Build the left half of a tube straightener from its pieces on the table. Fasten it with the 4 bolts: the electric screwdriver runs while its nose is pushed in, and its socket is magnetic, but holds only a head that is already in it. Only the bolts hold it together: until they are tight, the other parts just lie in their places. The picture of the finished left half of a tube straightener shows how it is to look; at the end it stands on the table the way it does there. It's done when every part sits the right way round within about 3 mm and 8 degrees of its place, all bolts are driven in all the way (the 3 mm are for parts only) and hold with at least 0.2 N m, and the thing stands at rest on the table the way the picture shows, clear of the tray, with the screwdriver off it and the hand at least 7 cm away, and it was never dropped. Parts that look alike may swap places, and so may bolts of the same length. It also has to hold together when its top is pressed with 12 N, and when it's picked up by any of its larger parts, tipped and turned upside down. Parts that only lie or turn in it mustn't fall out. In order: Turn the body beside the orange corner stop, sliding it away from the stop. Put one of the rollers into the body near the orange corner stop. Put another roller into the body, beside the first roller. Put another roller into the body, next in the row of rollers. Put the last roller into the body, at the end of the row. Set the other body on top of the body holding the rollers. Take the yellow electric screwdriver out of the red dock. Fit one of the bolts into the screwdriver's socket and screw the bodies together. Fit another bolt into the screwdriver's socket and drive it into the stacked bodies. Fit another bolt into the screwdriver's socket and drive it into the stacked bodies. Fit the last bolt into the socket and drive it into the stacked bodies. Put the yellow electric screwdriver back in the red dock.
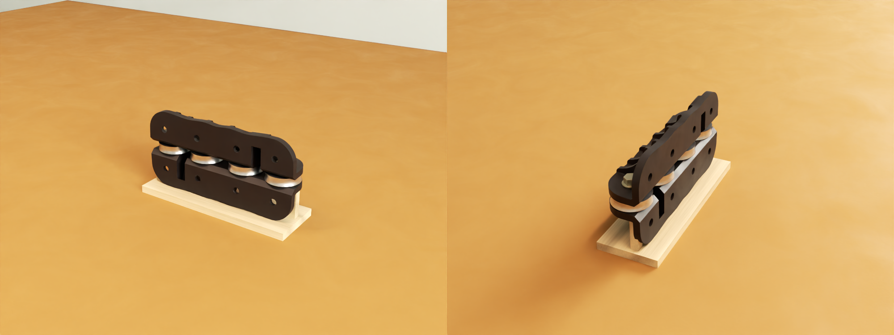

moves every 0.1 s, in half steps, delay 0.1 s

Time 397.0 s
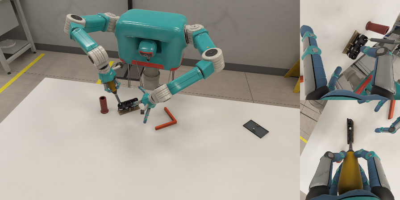C541 R454676472519596522468527409028t500481623i521500622m500523622r479500622e405614520 L491700465452575546415473455067t500541621i595500609m500460621r404500608e577633472

R503508505i466499476m499465476r533499478 L491506505523454462500
R502498504i466499476m499465476r533499478 L491506505523454462500
R500494503i466499476m499465476r533499478 L489506507520454462500
Ri466499476m499465476r533499478 L489506507520454462500
Ri466499476m499465476r533499478 L491506505519454464500
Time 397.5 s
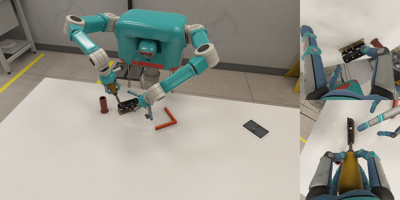C541 R454678472519596521469526409028t500481623i521500622m500523622r479500622e404615520 L489703466461581544439513422067t500541621i595500609m500460621r404500608e568628472

Ri466499476m499465476r533499478 L491508505518452463500
Ri466499476m499465476r533499478 L489508504515450463500
Ri466499476m499465476r533499478 L488508505515450463500
Ri466499476m499465476r533499478 L488508505515450466500
Ri466499476m499465476r533499478 L489508507514450465500
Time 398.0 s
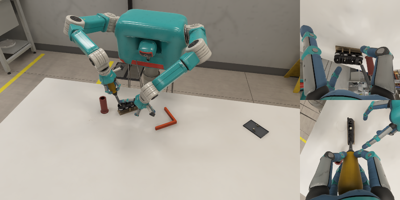C541 R454678472519596521469526409028t500481623i521500622m500523622r479500622e404615520 L486706467470586542489540409067t500541621i595500609m500460621r404500608e558623473

Ri466499476m499465476r533499478 L488512508514450465500
Ri466499476m499465476r533499478 L486518514512454466500
Ri466499476m499465476r533499478 L485526521509464474500
Ri466499476m499465476r533499478 L484530526507476482500
Ri466499476m499465476r533499478 L487526523504488493500
